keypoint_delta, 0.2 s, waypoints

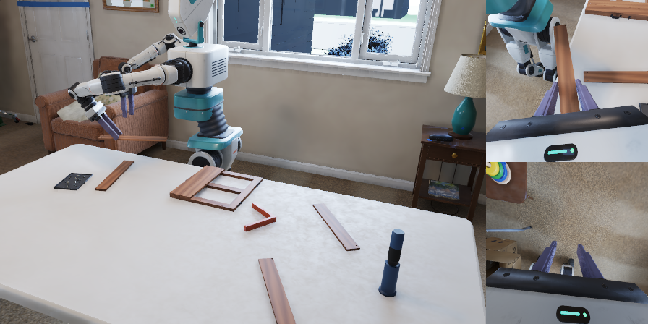R -632 696 2414, 0 100 0, 36 0 93, 53. L -561 657 1924, 62 78 3, 4 1 -100, 44. Base. Camera 767, 1 37 93, 100 -3 0

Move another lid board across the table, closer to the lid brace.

R501501500499500499499500499 L539514503488500486508500458
